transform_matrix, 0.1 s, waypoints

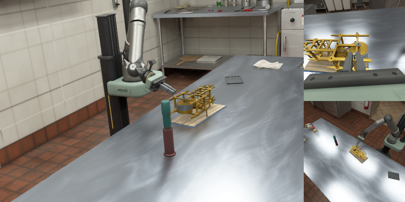R 516 -392 898, 90 -1 -43, -1 -100 2, 8. Base. Camera 1361 -1894 1443, -51 80 -32, 85 51 -9
matrix: 0.431 -0.009 0.902 0.516 0.010 -1.000 -0.015 -0.392 0.902 0.016 -0.431 0.898; gripper: 0.008
base: 0.000 0.000 0.000

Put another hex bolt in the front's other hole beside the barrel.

matrix: 0.430 -0.009 0.903 0.516 0.010 -1.000 -0.015 -0.391 0.903 0.016 -0.430 0.896; gripper: 0.006
base: 0.000 0.000 -0.001
